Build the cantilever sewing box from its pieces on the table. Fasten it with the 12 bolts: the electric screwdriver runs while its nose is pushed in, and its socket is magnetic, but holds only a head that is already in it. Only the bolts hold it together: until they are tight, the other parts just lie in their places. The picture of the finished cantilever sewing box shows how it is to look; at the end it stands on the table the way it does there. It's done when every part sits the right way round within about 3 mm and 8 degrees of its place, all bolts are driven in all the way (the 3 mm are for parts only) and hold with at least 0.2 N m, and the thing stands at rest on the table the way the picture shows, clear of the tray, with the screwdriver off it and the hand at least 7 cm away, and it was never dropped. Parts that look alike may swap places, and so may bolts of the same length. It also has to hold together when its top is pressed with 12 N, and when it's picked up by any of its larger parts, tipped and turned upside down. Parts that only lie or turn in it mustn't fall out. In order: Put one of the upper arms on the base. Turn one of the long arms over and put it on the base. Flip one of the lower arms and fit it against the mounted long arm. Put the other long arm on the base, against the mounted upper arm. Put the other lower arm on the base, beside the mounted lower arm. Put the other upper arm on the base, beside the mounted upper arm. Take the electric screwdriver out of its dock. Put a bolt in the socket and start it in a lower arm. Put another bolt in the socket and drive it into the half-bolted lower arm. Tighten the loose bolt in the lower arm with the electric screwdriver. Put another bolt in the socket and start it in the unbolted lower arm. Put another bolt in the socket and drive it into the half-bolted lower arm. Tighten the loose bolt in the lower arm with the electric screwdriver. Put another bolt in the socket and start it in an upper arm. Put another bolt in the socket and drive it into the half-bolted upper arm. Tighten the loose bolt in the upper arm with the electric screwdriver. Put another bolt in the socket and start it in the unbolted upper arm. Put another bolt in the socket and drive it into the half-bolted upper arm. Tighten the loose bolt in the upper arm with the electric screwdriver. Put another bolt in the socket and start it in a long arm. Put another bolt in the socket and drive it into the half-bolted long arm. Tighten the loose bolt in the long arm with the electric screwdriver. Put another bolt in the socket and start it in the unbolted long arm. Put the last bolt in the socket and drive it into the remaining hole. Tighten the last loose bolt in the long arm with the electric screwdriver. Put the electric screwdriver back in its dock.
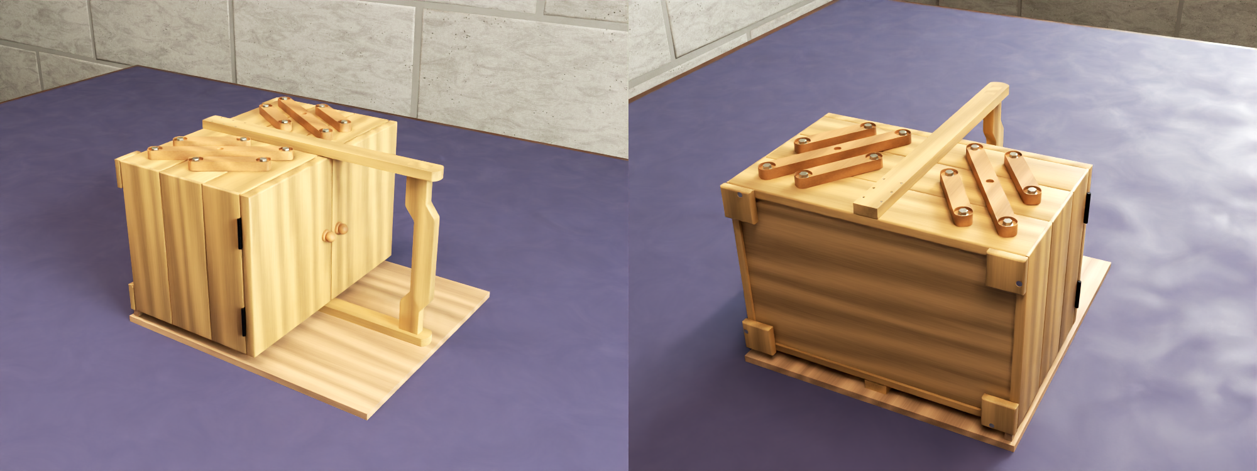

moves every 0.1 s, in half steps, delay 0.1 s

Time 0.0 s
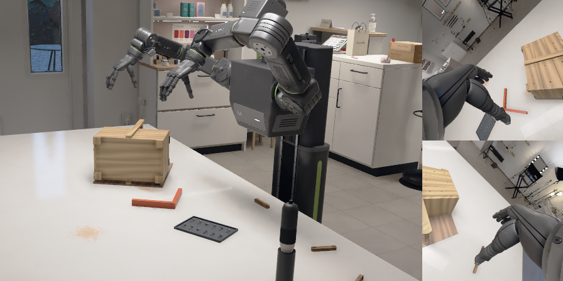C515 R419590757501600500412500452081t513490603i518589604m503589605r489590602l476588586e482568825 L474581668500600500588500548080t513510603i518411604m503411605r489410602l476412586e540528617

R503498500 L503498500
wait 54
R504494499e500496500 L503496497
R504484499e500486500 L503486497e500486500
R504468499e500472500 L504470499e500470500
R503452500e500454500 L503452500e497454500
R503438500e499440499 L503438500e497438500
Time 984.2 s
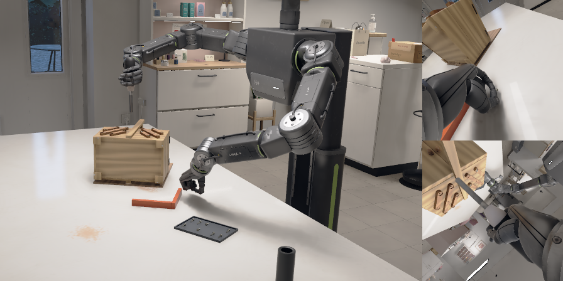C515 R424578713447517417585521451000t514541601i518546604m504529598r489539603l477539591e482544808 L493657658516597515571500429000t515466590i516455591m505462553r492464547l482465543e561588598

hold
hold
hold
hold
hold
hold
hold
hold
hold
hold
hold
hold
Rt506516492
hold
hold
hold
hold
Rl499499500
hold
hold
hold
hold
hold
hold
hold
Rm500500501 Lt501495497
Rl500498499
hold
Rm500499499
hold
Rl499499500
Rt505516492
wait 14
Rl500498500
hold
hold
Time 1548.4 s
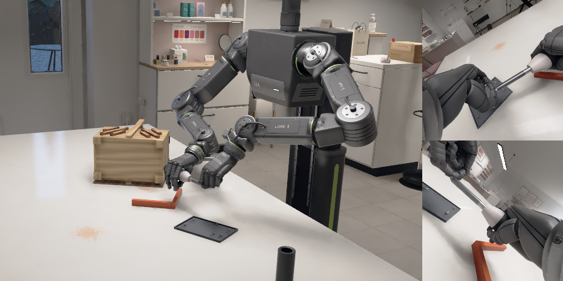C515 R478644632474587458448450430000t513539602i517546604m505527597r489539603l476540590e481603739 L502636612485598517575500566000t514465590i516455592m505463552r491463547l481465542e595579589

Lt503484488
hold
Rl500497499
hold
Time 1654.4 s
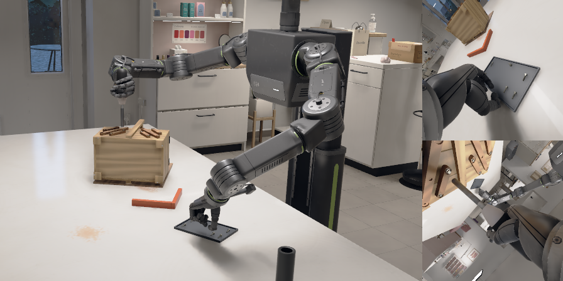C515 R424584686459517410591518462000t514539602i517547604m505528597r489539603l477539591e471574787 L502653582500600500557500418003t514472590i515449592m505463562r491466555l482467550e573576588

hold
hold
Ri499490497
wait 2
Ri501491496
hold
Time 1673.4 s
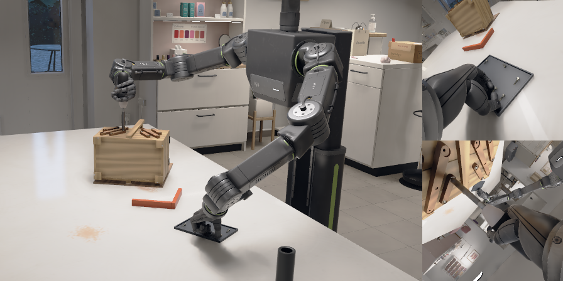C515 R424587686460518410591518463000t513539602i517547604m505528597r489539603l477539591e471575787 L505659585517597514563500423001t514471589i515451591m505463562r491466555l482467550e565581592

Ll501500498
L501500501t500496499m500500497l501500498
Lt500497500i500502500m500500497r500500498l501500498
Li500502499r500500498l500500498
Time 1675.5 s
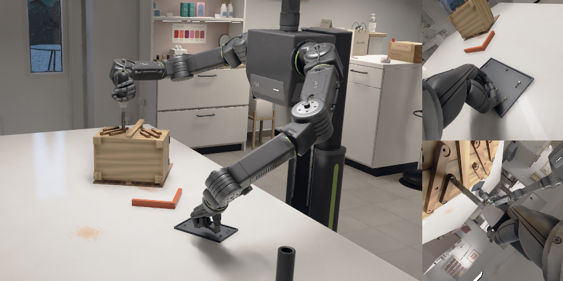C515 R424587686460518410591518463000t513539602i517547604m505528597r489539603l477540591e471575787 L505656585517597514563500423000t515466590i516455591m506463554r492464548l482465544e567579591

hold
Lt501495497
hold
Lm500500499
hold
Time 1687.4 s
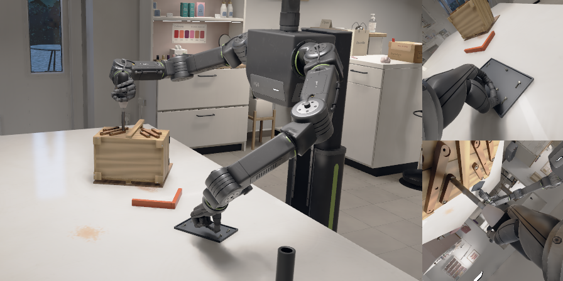C515 R424587686460518410591518463000t513539602i517547604m505528597r489539603l476540591e471575787 L505656585517597514563500423000t515466590i516455591m506463552r492464547l482465543e567579591

hold
hold
hold
hold
Rt498511496
hold
hold
hold
Lt501494496
hold
hold
hold
hold
hold
Rl501498499
hold
hold
hold
Rt499511496
Rl500499500
hold
hold
hold
hold
hold
hold
hold
hold
hold
hold
hold
hold
Rl501498499
hold
hold
hold
Rl500499500
hold
hold
hold
hold
hold
hold
hold
hold
hold
hold
hold
Rl501498499
hold
hold
hold
Rl500499500
hold
hold
hold
hold
hold
Rt498512496
hold
Rt498512495
hold
hold
Rt498511496
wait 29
Rm501500500
hold
Rm500499500
Rm500498499
Rl501498499
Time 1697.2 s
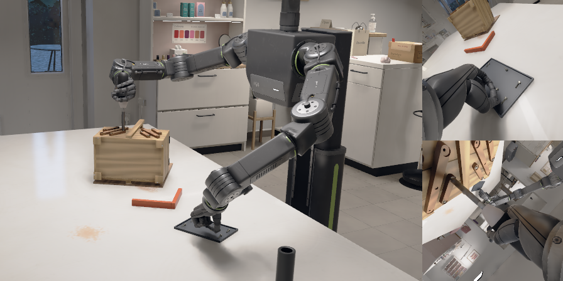C515 R424587686460518410591518463000t513539602i517547604m505528597r489539603l477539591e471575787 L505656585517597514563500423000t515466590i516455591m506463552r492464547l482465543e567579591

Rm500499499
hold
Rl501499500
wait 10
Rl501499499
hold
Rl500499500
hold
Li500504499
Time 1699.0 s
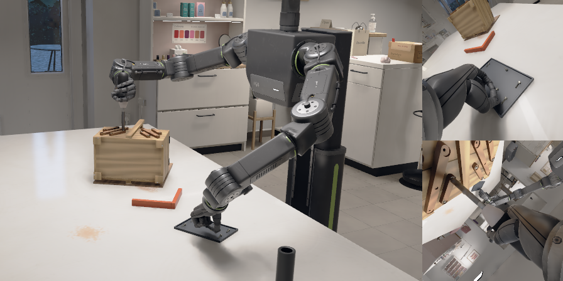C515 R424587686460518410591518463000t513539602i517547604m505528597r489539603l476540591e471575787 L505656585517597514563500423000t515466590i516455591m506463552r492464547l482465543e567579591

hold
hold
Li501504498
hold
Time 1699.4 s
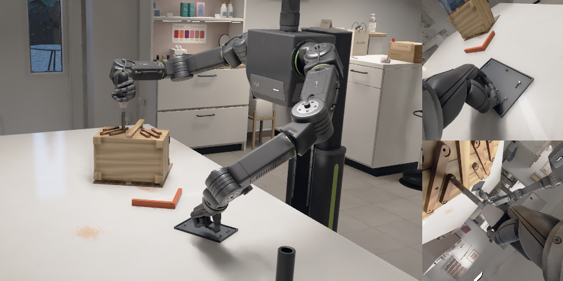C515 R424587686460518410591518463000t513539602i517547604m505528597r489539603l476540592e471575787 L505656585517597514563500423000t515466590i516455592m506463552r492464547l482465543e567579591

Rl502498499
hold
hold
Li501505497
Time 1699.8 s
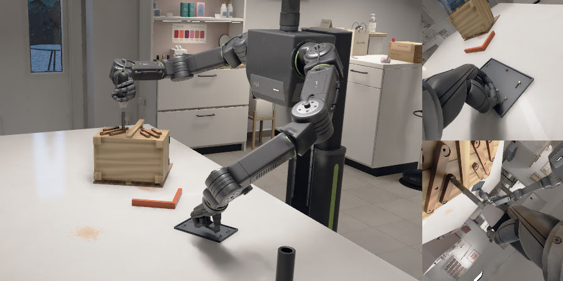C515 R424587686460518410591518463000t513539602i517547604m505528597r489539603l477540591e471575787 L505656585517597514563500423000t515464588i516455592m506463552r492464547l482465543e567579591

Lt500497499i501506496
Lt500497499l500499499
hold
hold
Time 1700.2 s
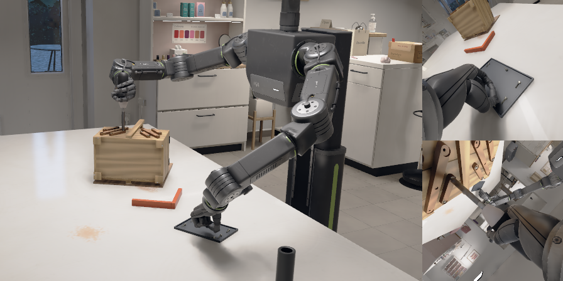C515 R424587686460518410591518463000t513539602i517547604m505528597r489539603l477540591e471575787 L505656585517597514563500423000t515464589i516456591m506463552r492464547l481465543e567579591

hold
hold
hold
hold
hold
hold
hold
hold
Rl500499500
hold
hold
Rl501498499
hold
hold
hold
Rl501499500
hold
hold
hold
hold
hold
hold
hold
hold
Rl502498499
hold
hold
hold
hold
hold
hold
hold
hold
Rl501499500
hold
hold
Rl501498499
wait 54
Ri499490497
hold
hold
Ri500490496
hold
hold
Ri500491497
hold
Rm500499499
hold
hold
hold
hold
hold
Rl500499500
hold
hold
hold
hold
hold
Rl501499499
hold
hold
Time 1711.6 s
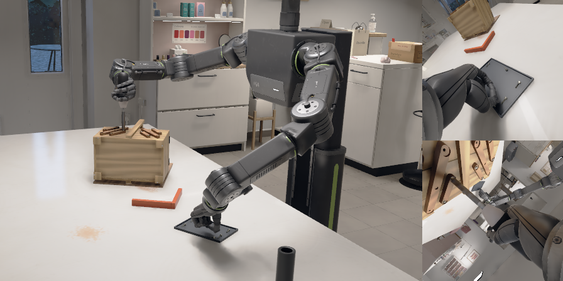C515 R424587686460518410591518463000t513538602i516547604m505528597r489539603l476540591e471575787 L505656585517597514563500423000t515464589i516456591m506463552r492464547l481464542e567579591

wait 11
Rt497512495
hold
hold
hold
hold
hold
hold
hold
hold
Rl499500500
hold
hold
Rt498511496l500499500
hold
Rl501499500
hold
hold
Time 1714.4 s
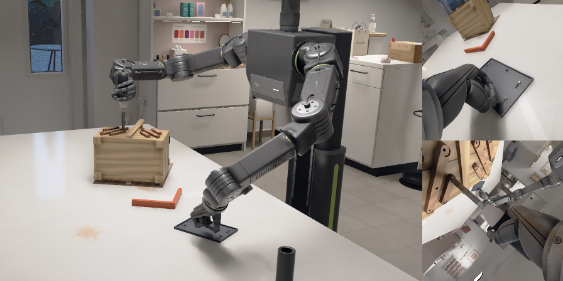C515 R424587686460518410591518463000t513539602i516547604m505528597r489539603l476541591e471575787 L505656585517597514563500423000t515464589i516456591m506463552r492464547l481464542e567579591

Rl501498500
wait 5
Rt497512495l502498499
hold
hold
hold
Rt497511496
hold
L503498500500496500500
L501498501500500500500
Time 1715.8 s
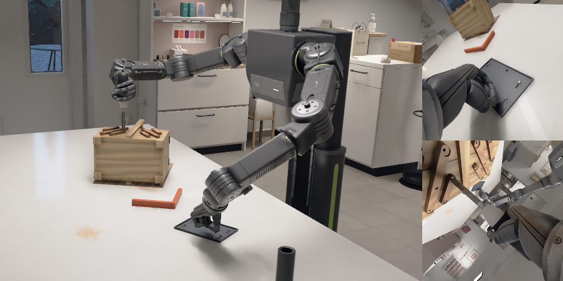C515 R424587686460518410591518463000t513538602i516547604m505528597r489539603l476540591e471575787 L505656585517597514563500423000t515464589i516456591m506463552r492464547l481464542e567579591

Ri501491497
hold
Rl502499499
hold
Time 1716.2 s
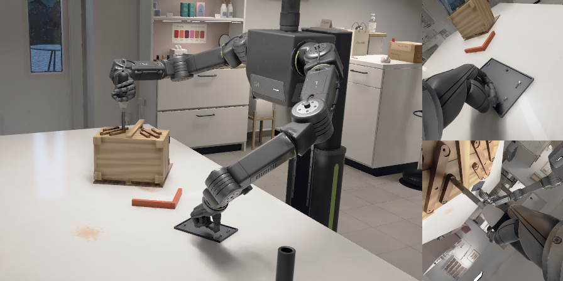C515 R424587686460518410591518463000t513538602i517547604m505528597r489539603l476540591e471575787 L505656585518597514563500423000t515464589i516456591m506463552r492464547l481464542e567579591

hold
Rt498512495 L500496500t500497499i500503498m500500501r500500501l500501501
L497494497t500500501i500501499m500500505r500502503l501501502
L493490493t500505501i499495500m500500507r500501505l501503505
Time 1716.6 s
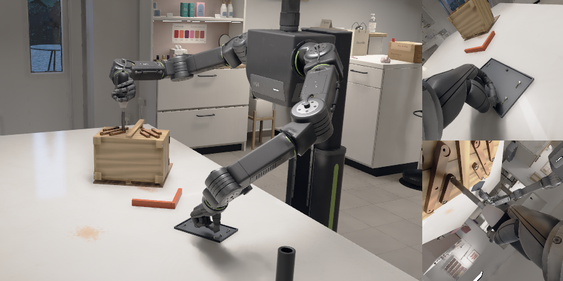C515 R424587686460518410591518463000t513539602i518547604m505528597r489539603l477540591e471575787 L505656585518597514563500423000t515464589i516456591m506463553r492464548l481465543e566579591

L489486491t500503501i500498500m500501505r500502506l500501504
L488486490t500507501i499494500m500500502
Rt498511496l500499500 L488486490m500500502r500501503l500500501
L493490493r500500502l501501503
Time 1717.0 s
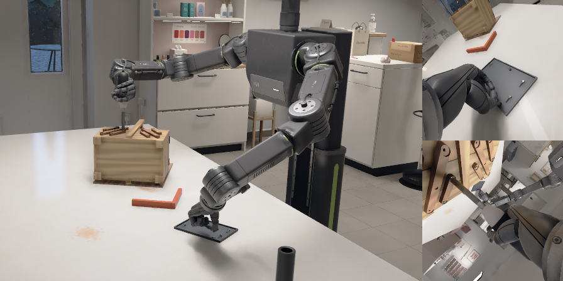C515 R424587686460518410591518463000t513539602i518547604m505528597r489539603l477540591e471575787 L503654583518597514563500423000t515469590i515451591m506463559r492466554l481466547e564578591

hold
Lm500500502
hold
hold
hold
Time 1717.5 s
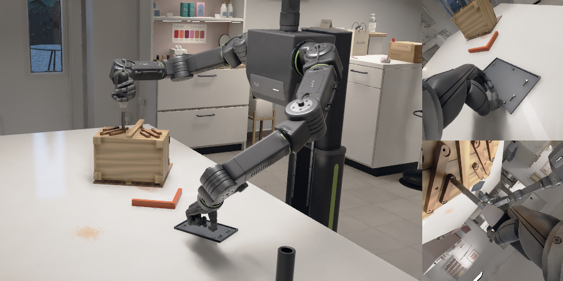C515 R424587686460518410591518463000t513539602i517547604m505528597r489539603l477540591e471575787 L502653582518597514563500423003t515472590i515449591m506463562r492466556l482468550e563578592

hold
Rl502498499
hold
hold
Rl501499500
hold
Ri499490497
hold
hold
Ri500490496
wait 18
L501494501
Rl501498499 L503488500
Ri499491497 L503480500500498503500
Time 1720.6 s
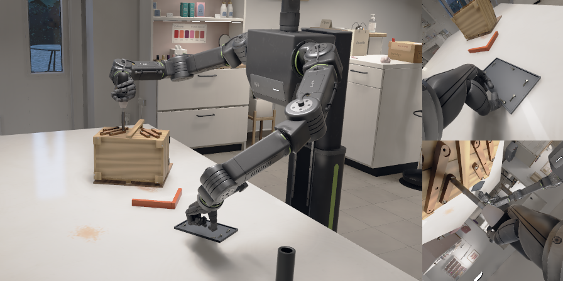C515 R424587686460518410591518463000t513539602i517547604m505528597r489539603l476540591e471575787 L502653582518597514563500423003t515472590i515449591m506463562r492466556l482468550e563578591

L504474499500496508500
Ri500492497 L504470499502492517500
L509472497502490526500
L510476496503486533500
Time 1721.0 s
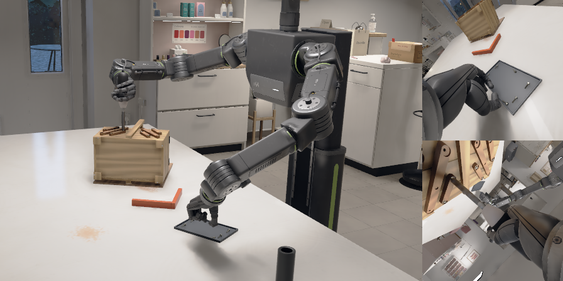C515 R424587686460518410591518463000t513539602i517547604m505528597r489539603l477539591e471575787 L502649582510598515566505425003t515472590i515449591m506463562r492466556l482468550e569576589

Ri500491497 L510482496505484540500
L509486495504482543500
L510488493504480543500
L510488493504478543500
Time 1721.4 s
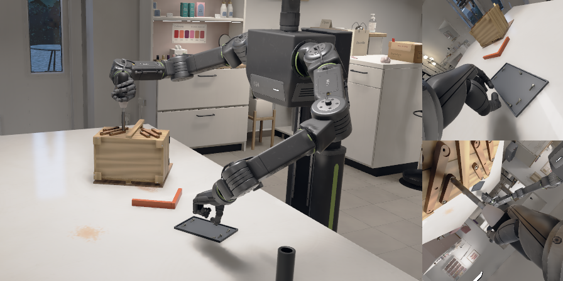C515 R424587686460518410591518463000t513539602i517547604m505528597r489539603l477539591e471575787 L502646581486598517570522432003t515472590i515449591m506463562r492466556l482468550e581576587

L510488493503476541500
L509488495502474540500
L509488495502470537500
L509488495502468534500
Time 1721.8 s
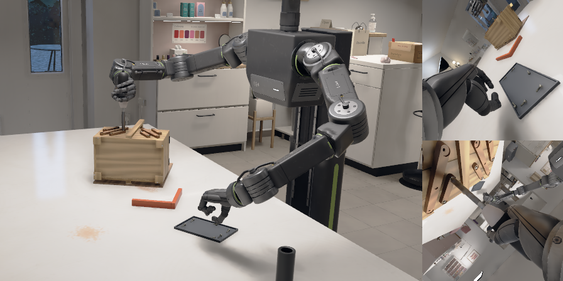C515 R424587686460518410591518463000t513539602i517547604m505528597r489539603l477539591e471575787 L503644580462592514572539442003t515472590i515449591m506463562r492466556l482468550e592578588

L509488495501466533500
L509488495499464531500
L509488495499462528500
L507488496501460524500
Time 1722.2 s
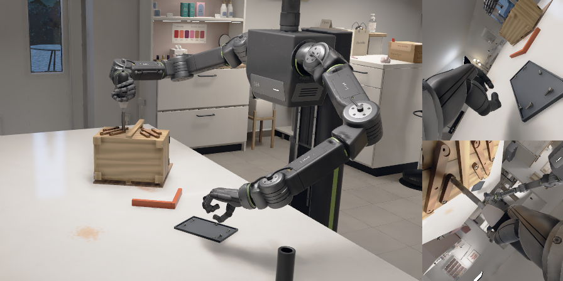C515 R424587686460518410591518463000t513539602i517547604m505528597r489539603l477539591e471575787 L503642578445583505574552457003t515472590i515449591m506463562r492466556l482468550e601579590

L507486496502458520500
L507486496501456516500
L507486496503456511500
L506484495503456506500
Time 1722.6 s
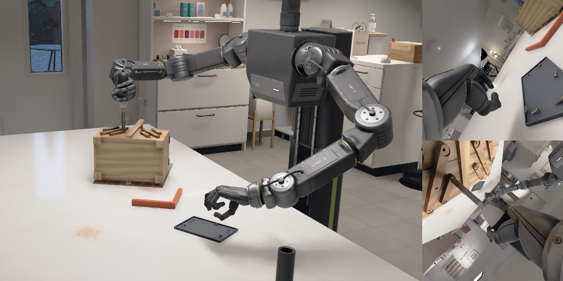C515 R424587686460518410591518463000t513539602i517547604m505528597r489539603l477539591e471575787 L503640577438578492577559476003t515472590i515449591m506463562r492466556l482468550e609582594

Rt499511496 L503482494506456500500
L503480494507456493500
L504480493509458489500
L503480492510460482500
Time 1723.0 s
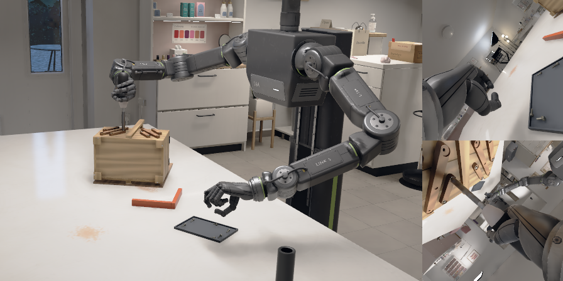C515 R424587686460518410591518463000t514538602i517547604m505528597r489539603l477539591e471575787 L504637575443580480582558498003t515472590i515449591m506463562r492466556l482468550e615587600

L502478490512464478500
L500478489515470472500
L500478489516476468500
L500478489518482464500
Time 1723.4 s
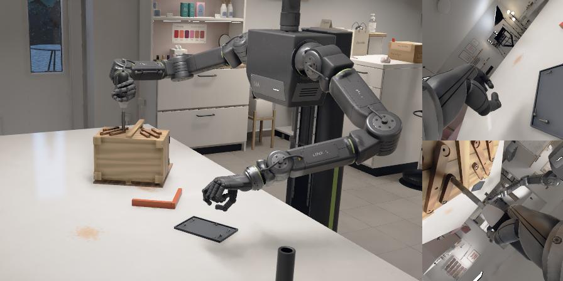C515 R424587686460518410591518463000t514539602i517547604m505528597r489539603l477539591e471575787 L504634573459589478588545518003t515472590i515449591m506463562r492466556l482468550e614586598

L500478489519488462500
L502478487521494461500
L503478486522500460500
L503480489524504461500
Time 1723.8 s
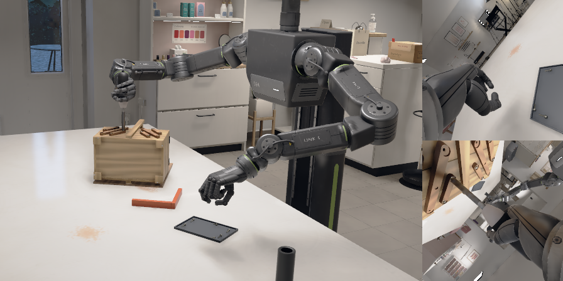C515 R424587686460518410591518463000t514538602i517547604m505528597r489539603l477539591e471575787 L504631571481597486594522526003t515472590i515449591m506463562r492466556l482468550e608576591

L503482492522506465500
Rt498512495 L502484496518508472500
L500488497513506479500
hold
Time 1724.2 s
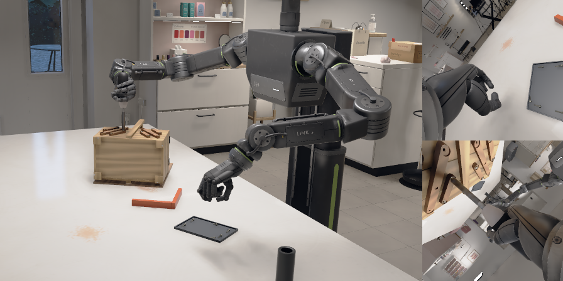C515 R424587686460518410591518463000t514539602i517547604m505528597r489539603l477539591e471575787 L505629570498600497597503524003t515472590i515449591m506463562r492466556l482468550e602574589

Rt498511496i499490497 L501496499504502493500
hold
Rl500499500
Ri500491497
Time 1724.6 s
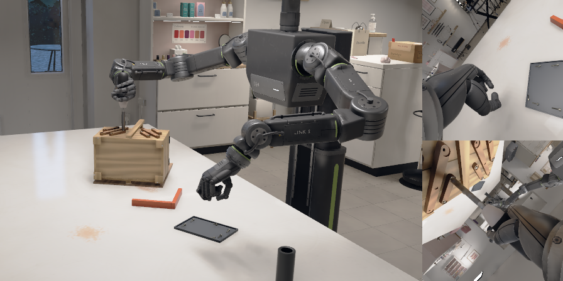C515 R424587686460518410591518463000t513539602i516548605m505528597r489539603l476540591e471575787 L505629570501600499597499523003t515472590i515449591m506463562r492466556l482468550e601575589

L501498501
hold
hold
hold
hold
hold
hold
Rl501499499
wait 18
Rl500500501
hold
hold
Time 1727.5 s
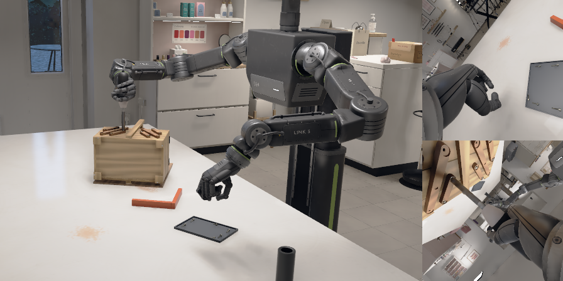C515 R424587686460518410591518463000t513539602i516548605m505528597r489539603l476541591e471575787 L505629570501600499597499523003t515472590i515449591m506463562r492466556l482468550e601575589

Rt497511496l501498499 L505504506501502501500
L508510509504506502500
L514524517507512502500
Rt498512495 L516536526510520502500
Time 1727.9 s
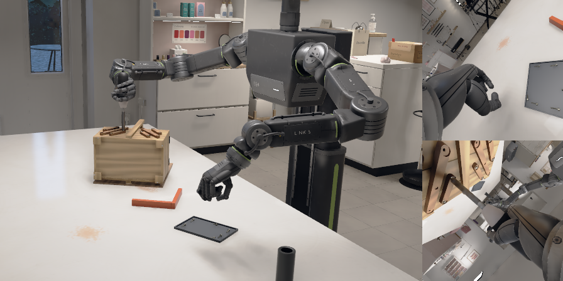C515 R424587686460518410591518463000t513538602i516548604m505528597r489539603l476540591e471575787 L506630571500600501598500522003t515472590i515449591m506463562r492466556l482468550e601575589

L523552536514528500500
L527562543517534500500
Rt497511496 L530570546520536501500
L531572548520538501500
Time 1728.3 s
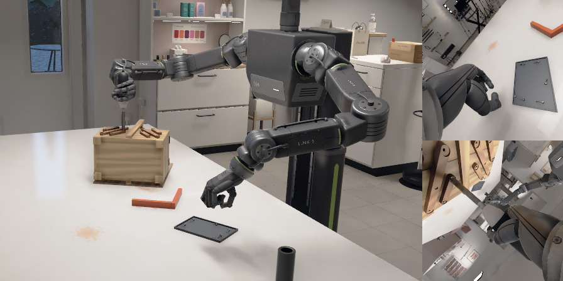C515 R424587686460518410591518463000t513539602i516548605m505528597r489539603l476540591e471575787 L509639577501600508600499506003t515472590i515449591m506463562r492466556l482468550e602577590

L531568545520536501500
L529560542517532500500
L523548533513526502500
L516534523510518502500
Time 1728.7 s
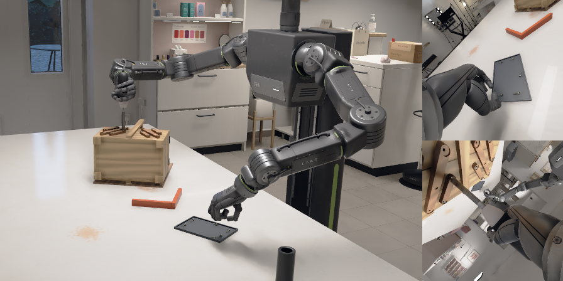C515 R424587686460518410591518463000t513538602i516548604m505528597r489539603l476540591e471575787 L514650584503598519599499486003t515472590i515449591m506463562r492466556l482468550e602583592

Rl501499500 L509520516506512500500
L505508509
hold
L501498501500500500500
